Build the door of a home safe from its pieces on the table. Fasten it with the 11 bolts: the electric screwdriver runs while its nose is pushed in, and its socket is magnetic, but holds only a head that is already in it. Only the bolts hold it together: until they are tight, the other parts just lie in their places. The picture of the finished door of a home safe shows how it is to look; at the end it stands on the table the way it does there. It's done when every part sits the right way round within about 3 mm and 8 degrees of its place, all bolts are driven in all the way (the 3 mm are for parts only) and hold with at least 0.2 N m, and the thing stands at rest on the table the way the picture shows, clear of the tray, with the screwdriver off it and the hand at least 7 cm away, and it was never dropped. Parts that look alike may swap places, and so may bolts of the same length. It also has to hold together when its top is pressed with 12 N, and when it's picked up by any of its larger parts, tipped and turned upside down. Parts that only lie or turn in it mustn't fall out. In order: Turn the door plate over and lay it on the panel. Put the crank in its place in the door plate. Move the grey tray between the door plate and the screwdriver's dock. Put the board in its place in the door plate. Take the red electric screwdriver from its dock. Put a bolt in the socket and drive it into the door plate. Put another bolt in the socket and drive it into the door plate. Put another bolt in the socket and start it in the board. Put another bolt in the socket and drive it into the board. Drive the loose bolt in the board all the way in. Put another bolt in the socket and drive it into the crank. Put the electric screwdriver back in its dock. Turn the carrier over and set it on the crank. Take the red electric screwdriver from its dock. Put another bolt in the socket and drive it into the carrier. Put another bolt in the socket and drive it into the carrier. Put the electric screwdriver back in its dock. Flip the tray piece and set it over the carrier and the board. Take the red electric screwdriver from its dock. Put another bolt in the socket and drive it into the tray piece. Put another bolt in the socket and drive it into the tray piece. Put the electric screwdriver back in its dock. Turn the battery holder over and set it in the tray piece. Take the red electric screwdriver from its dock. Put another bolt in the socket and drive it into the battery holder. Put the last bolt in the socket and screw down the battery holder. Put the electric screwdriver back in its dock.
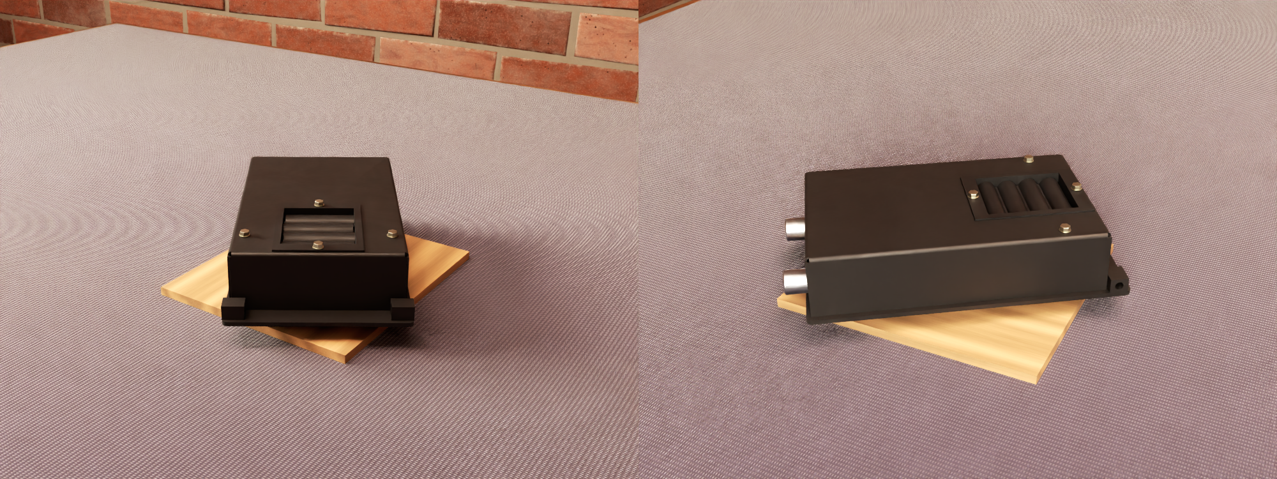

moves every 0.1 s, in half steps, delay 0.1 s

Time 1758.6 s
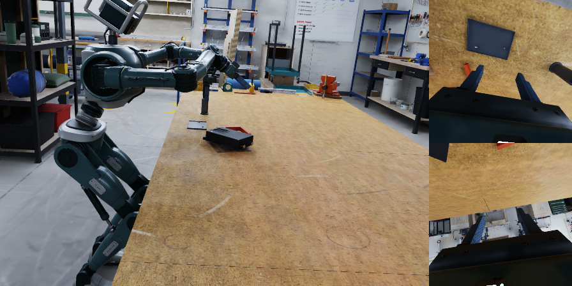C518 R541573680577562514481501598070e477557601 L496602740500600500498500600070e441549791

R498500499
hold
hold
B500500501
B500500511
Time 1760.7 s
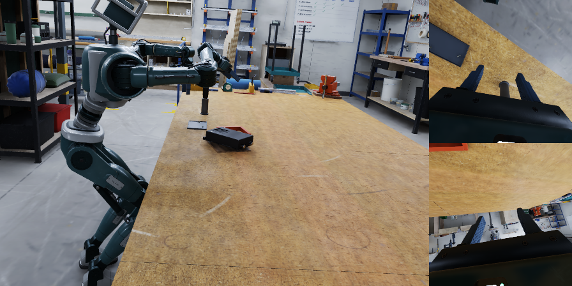C518 R527573735567562541447500585070e496558642 L463602776500600500463500593070e391549805

B501501544
B501501530
B500500514
B500500516
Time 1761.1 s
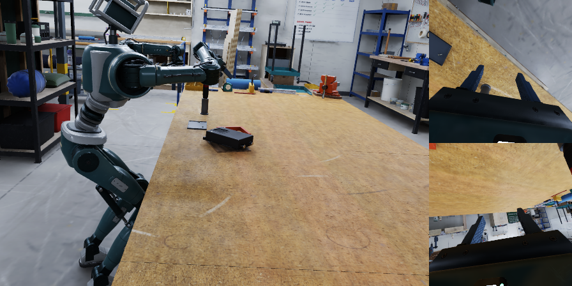C518 R519573751562562548438501579070e498558652 L452602784500600500453500588070e380549805

B501501532
B501502546
B501502548
B500501537
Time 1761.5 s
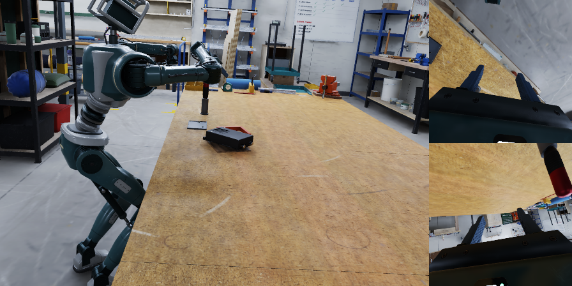C518 R510573765557562555430501572070e500558667 L439602791500600500444500583070e363549804

B500500519
B500500513
B501500524
B501501540
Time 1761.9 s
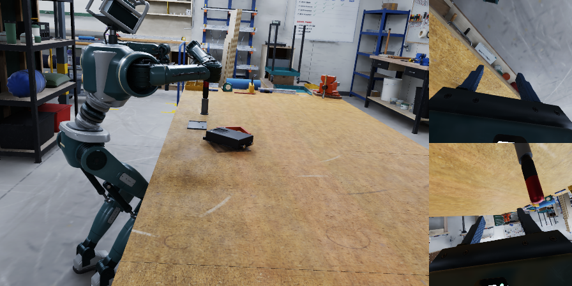C518 R504573773553562558426500567070e500557672 L432602794500600500439500579070e357549802

B501501548
B501501544
B500501529
hold
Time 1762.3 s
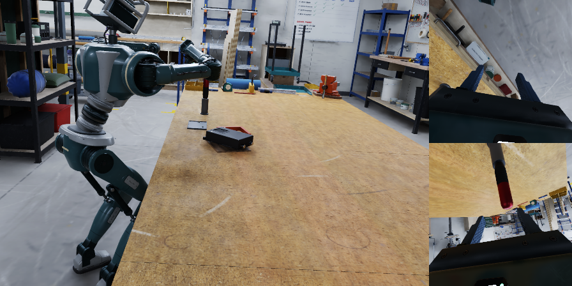C518 R489573789545562565417501556070e499558689 L415602800500600500428500570070e339549797

hold
hold
hold
hold
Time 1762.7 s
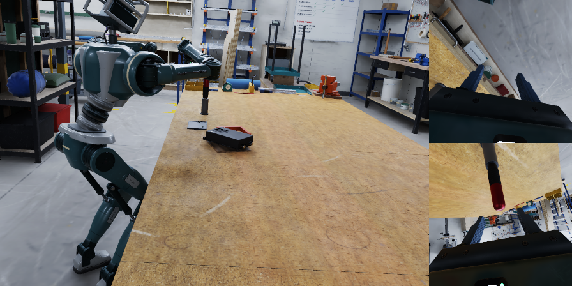C518 R489573789544562565417500556070e499557689 L414602800500600500428500569070e339549797

hold
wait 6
R500508500
R500516500
R500530500
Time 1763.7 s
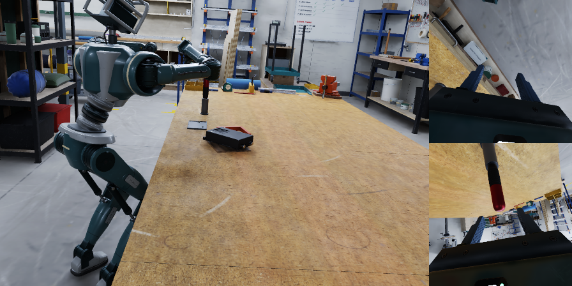C518 R488574789544562565417501556070e499558689 L414602800500600500428500569070e339549797

R501542498
R501548498
R500548500500502500500
R500536500
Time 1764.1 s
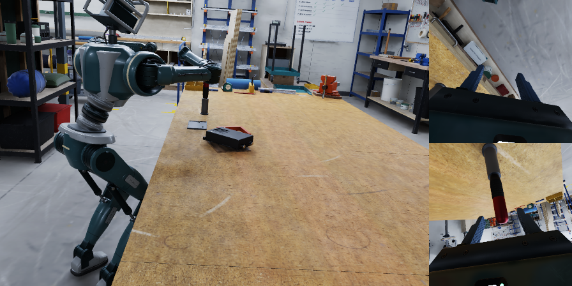C518 R489583789544562565417500556070e500562688 L414602800500600500428500569070e339549797

R501524498
R501512498
hold
hold
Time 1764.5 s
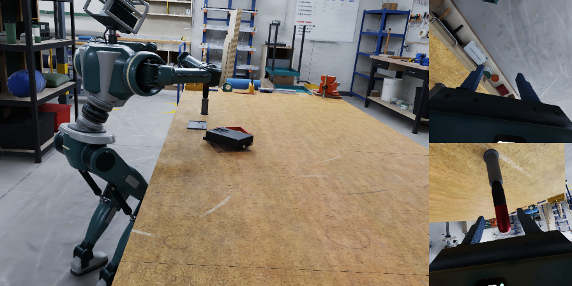C518 R489588789545562565418500557070e500565688 L414602800500600500428500569070e339549797

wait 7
R502502501
R502506504
R504516508
R507524512500500500482
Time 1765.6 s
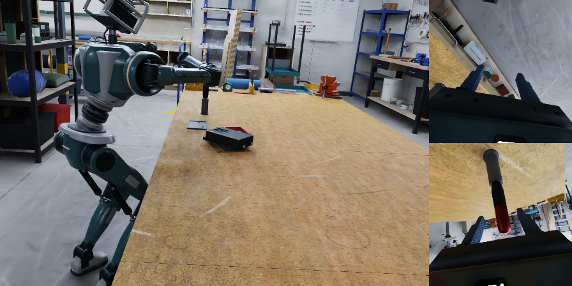C518 R489588789545562565418500557070e500565688 L414602800500600500428500569070e339549797

R512530515
R516532520
R516532523
R516528523
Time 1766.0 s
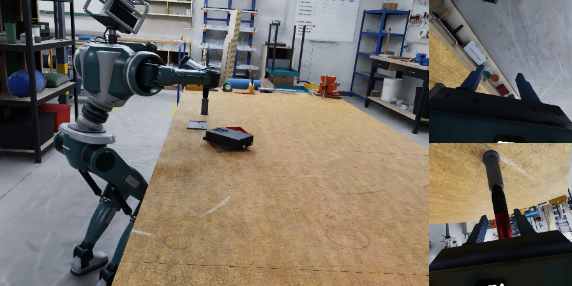C518 R491594793545562565418500557053e499568689 L414602800500600500428500569070e339549797

R514522522
R513518521500498500500
R509514516
R505510511
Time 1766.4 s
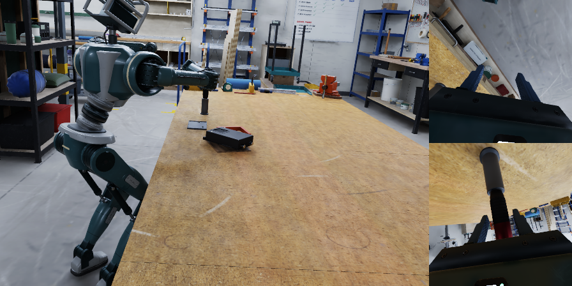C518 R495599798545562565417501556052e497570691 L414602800500600500428500569070e339549797

R503506507
hold
hold
hold
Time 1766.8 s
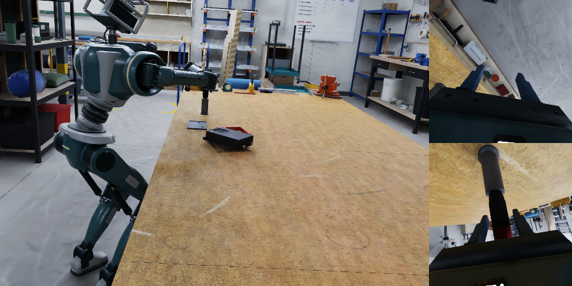C518 R495601799544562565417500556052e496570692 L414602800500600500428500569070e339549797

hold
R500500500500500500460
R500500500500500500460
R500500500500500500460
R500500500500500500460
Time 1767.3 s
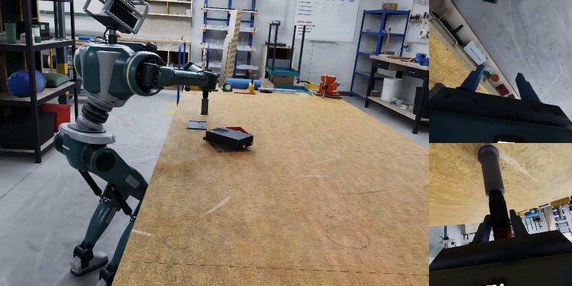C518 R495601799544562565417500556034e496571692 L414602800500600500428500569070e339549797

hold
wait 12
R500494500 L503506495
R500484500 L509514487
R500468500 L520526473
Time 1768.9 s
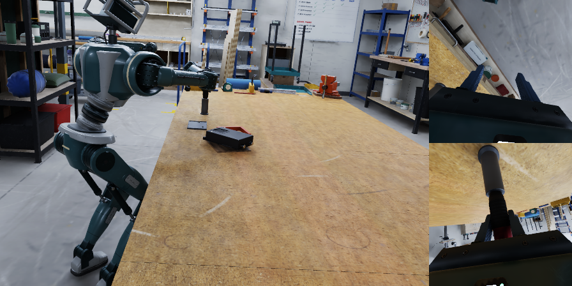C518 R495601799544562565417501556034e496570692 L414602800500600500428500569070e339550797

R500450500500500500500 L528538461
R500438500e498476506 L533544454
R502432501 L533544454e539508507
R502428501 L528536461
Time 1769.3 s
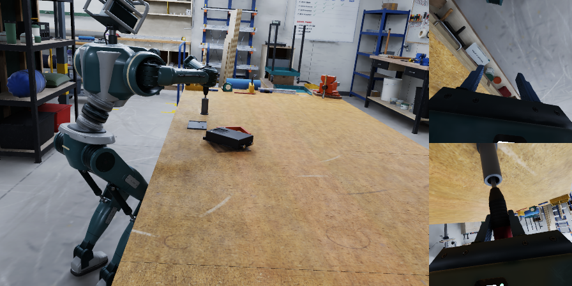C518 R496592799544562565417501556034e496566693 L420610792499600500428500569070e345552799

R500424500e496464507 L519526472
R495432489 L508516484
R489434476
R478450457
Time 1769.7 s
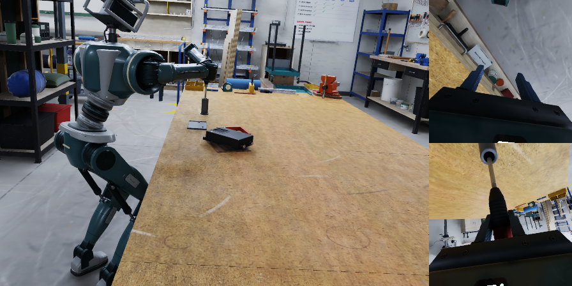C518 R495576799544562565417500556034e496558693 L424616786499600500428500569070e351552799

R468466440
R462480427
R458484415
R456490411
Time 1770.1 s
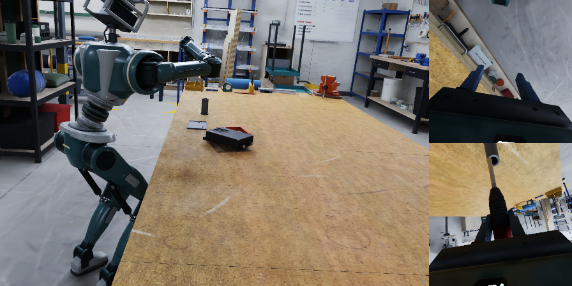C518 R489568786544562565417501556034e500554687 L424616786500600500428500569070e351552799

R458492412
R462492420e514500471
R469494431
R478496450
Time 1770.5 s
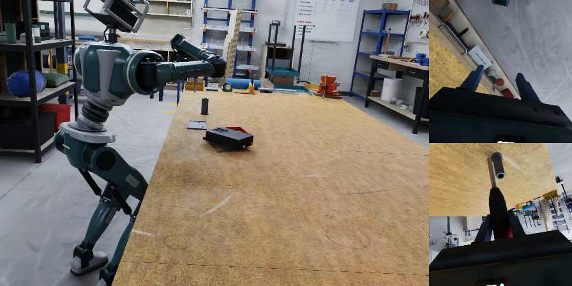C518 R479566766544562565417500556034e506554678 L424616786500600500428500569070e351553799

R484494466
R491498482
hold
hold
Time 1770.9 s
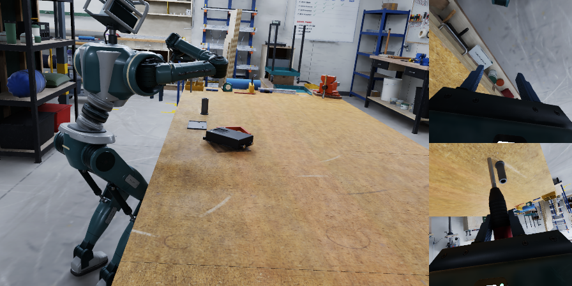C518 R476565760544562565417501556034e506553676 L424616786500600500428500569070e351553799

hold
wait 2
B500500497
B500500484
B500500466
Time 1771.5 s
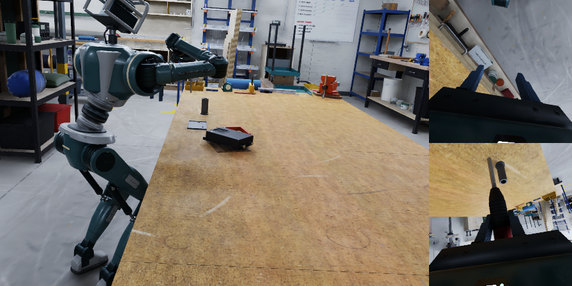C518 R477566759544562565417501556034e506553676 L424616786500600500428500569070e351553800

B501501454
B501501453
B500500462
B500500480
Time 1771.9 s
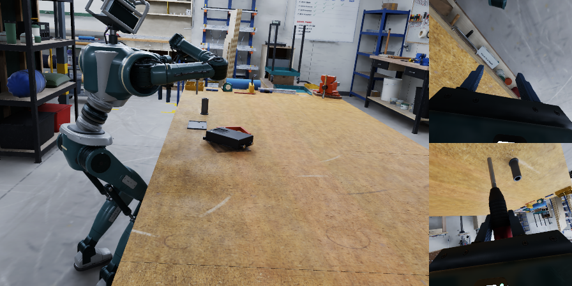C518 R487566748552562559425500566034e506553662 L438616780500600500437500578070e367553803

B500500487
B500500477
B500501461
B501501452
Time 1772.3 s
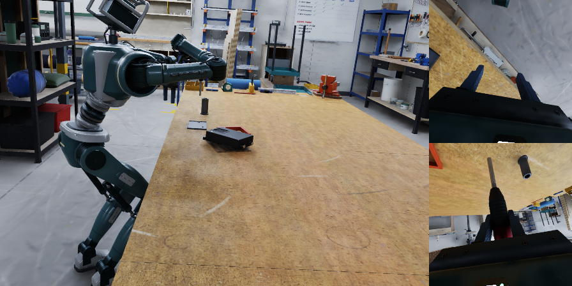C518 R491566742556562555429501571034e505553654 L444616777500600500442500582070e375553804

B501500455
B500500469
B500500485
B500501485
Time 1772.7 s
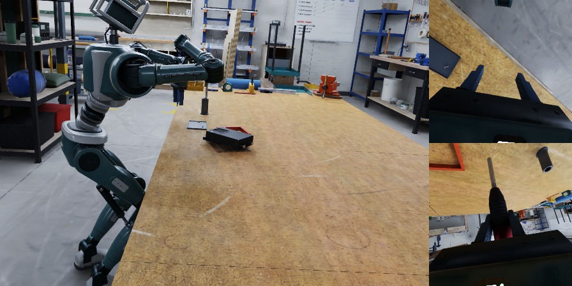C518 R499566728562562548439500579034e501553639 L457616769499600500453500588070e392553805

B500501471
B500500456
B500500453
B500500462
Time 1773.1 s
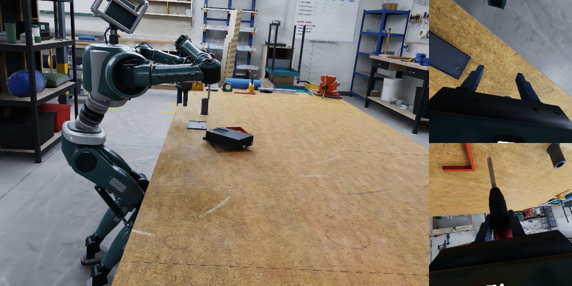C518 R503566719566562542446501584034e498553630 L465616763500600500460500592070e403553804

B500501479
B501501487
B501500479
B500500463
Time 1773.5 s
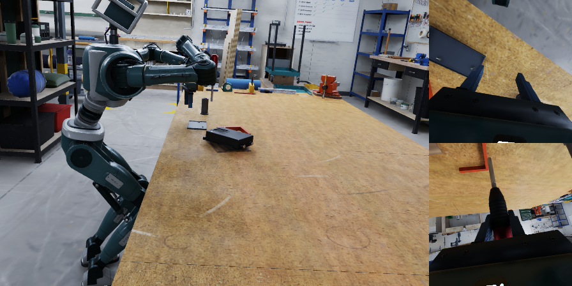C518 R506566709569562537453501588034e494553621 L472616757500600500468500595070e413553803

B500500453
B500501455
B500501468
B500500484
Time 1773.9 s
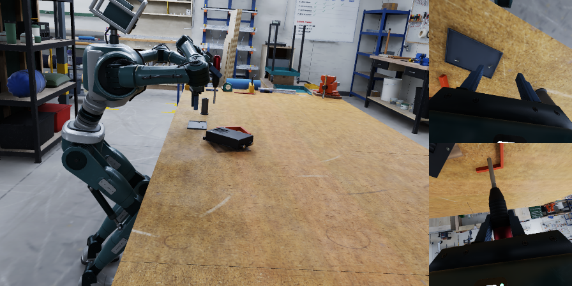C518 R510566693574562527465500594034e485553607 L482616744499600500481500598070e432553798

B500500486
B500500472
B500501456
B500501451
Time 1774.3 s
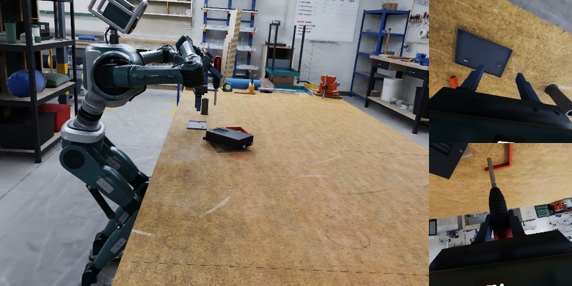C518 R510566687575562523470501595034e482553602 L486616740500600500487500599070e437553796

B500501459
B500500476
hold
hold
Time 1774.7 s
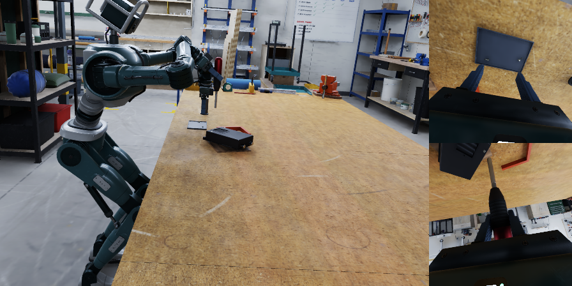C518 R511566671577562514482500598034e472553591 L493616727500600500499500600070e451553789

L500500500
hold
hold
hold
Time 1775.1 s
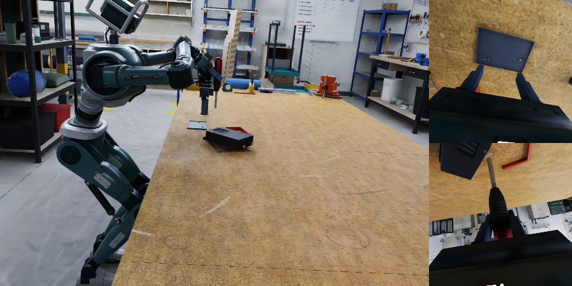C518 R511566672577562514482501598034e473553592 L493616727500600500498500600070e451553789

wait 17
L500500500500494500500
L501500498500484500496
L501502496500468500500
L499502494500452500496
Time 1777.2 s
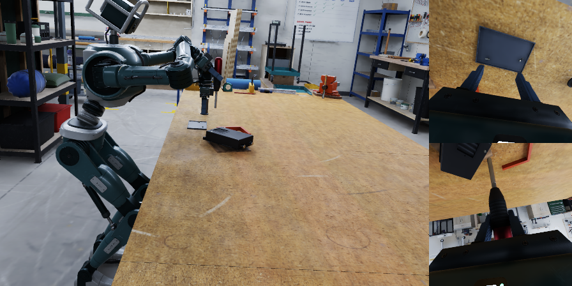C518 R511566672577562514482501598034e473553592 L493616727500600500489500599066e451553789

L499504494500440500500
L500506493498430499496
L502506494498422499500
L500504493500416500496e503494495
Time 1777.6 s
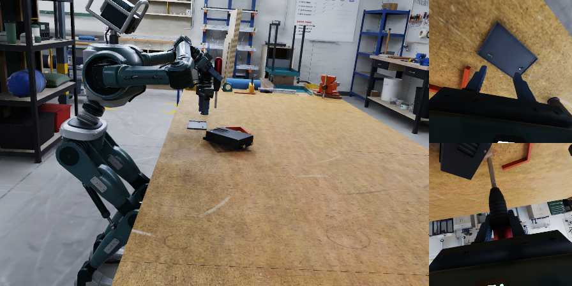C518 R511566672577562514482501598034e473553592 L493617726500600499445500583058e452554788

L500504493499412502500
L500504493497412501496
L500506493498414499500
L500506493500418500496
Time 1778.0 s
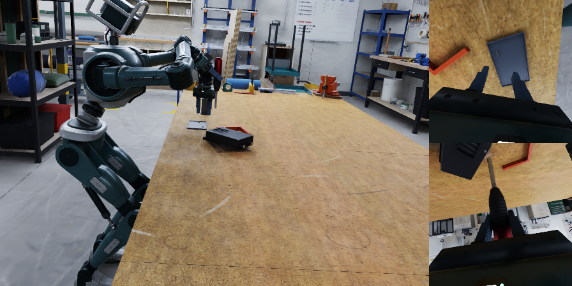C518 R511566672577562514482500598034e473554592 L493618724500600498408500540050e453554787

L501506491499422502500e507494493
L501504491499422502496
L500504493500418500500
L500506493500416500496
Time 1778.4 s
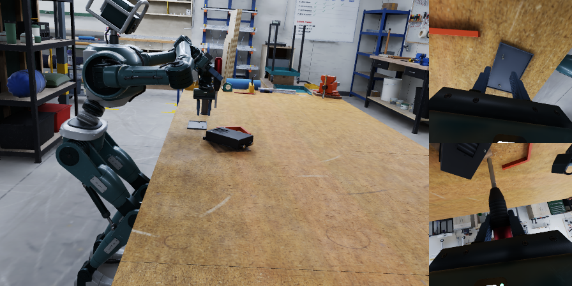C518 R511565672577562514482501598034e473553592 L493619722500600498402500481042e454553786

L498506492499414502500
L498506492499412502496
L500506493499414502500e504496493
L501504491499418502496
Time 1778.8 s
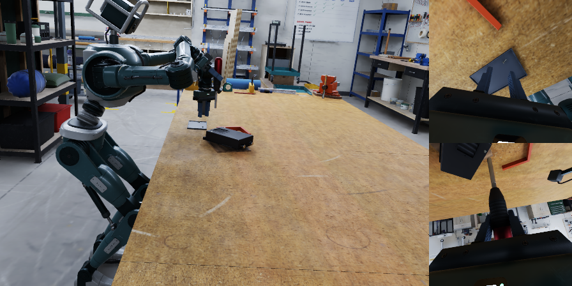C518 R511566672577562514482501598034e473553592 L493620720500600498433499425034e455554785

L500504493500422500500
L502504494500422500496
L500504493499420502500
L500504493499416502496
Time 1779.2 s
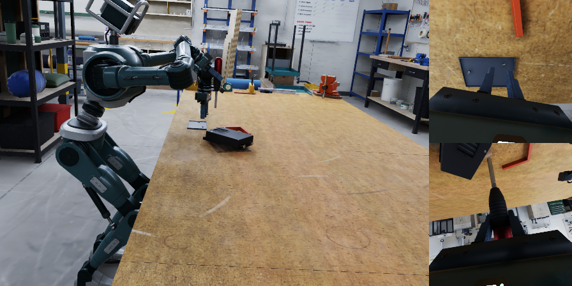C518 R511566672577562514482501598034e473553592 L493621719501600498488498401026e456554784

L500506493499412502500e506494494
L500506493499414502496
L500506493499416502500
L500506493499418504496
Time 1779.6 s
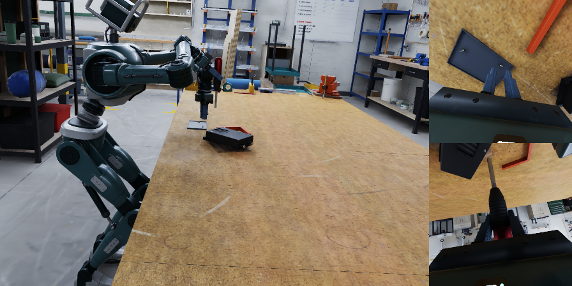C518 R511565672577562514482500598034e473552592 L494622717501600498550497413018e457553783

L500504493499420504500
L499504494499422502496e503496495
L499508494499426502500
L500514493499432502500
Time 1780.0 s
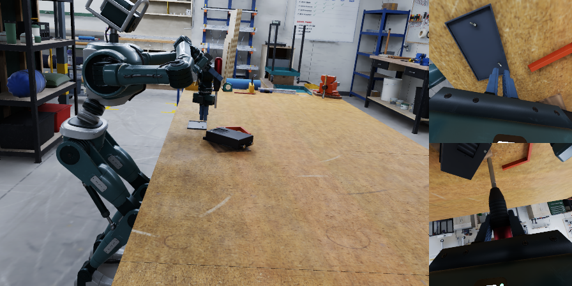C518 R511566672577562514482501598034e473552592 L494624716500600497593499464010e458553782

L501520496501448503500
L501524498501466503500
L501522498500482500500
L500516500500494500503
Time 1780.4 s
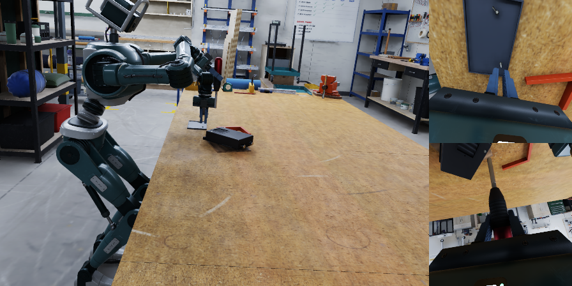C518 R511566672577562514482501598034e473552592 L494628715499600497600501496010e459555781

L500508500
L500502500500500500496
hold
hold
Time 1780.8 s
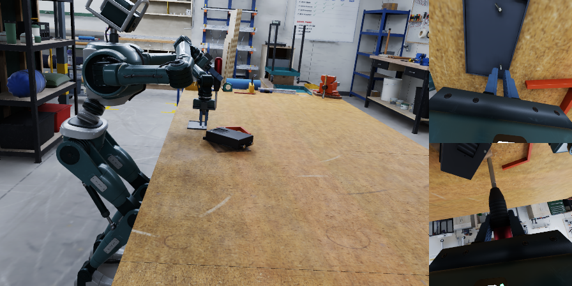C518 R511566672577562514482501598034e473552592 L494630715499600497600501499009e459556781

hold
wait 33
L500502500500502500500
L498504499498506499500
L498506499498510499500
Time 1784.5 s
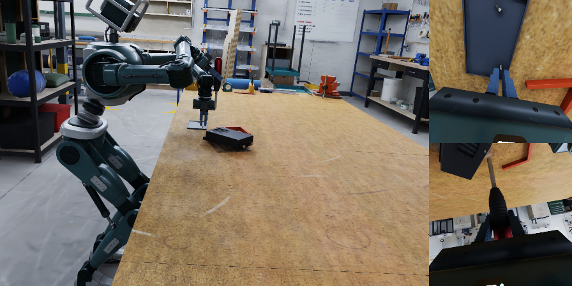C518 R511566672577562514482501598034e473552592 L494630715500600497600500497009e459556781

L498508499501510498500
L499510497501508498500
L499508497500506500500
L500506500
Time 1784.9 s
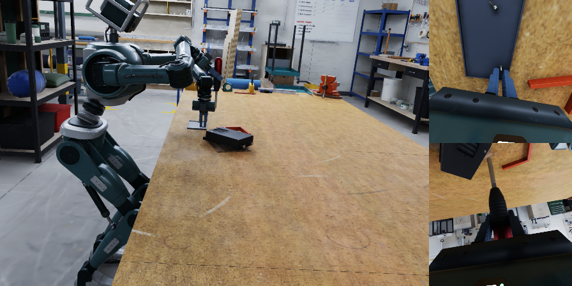C518 R511566672577562514482501598034e473552592 L494632714500600497600500491009e459557781

L500506500
L500508500
L500508500
L499508502
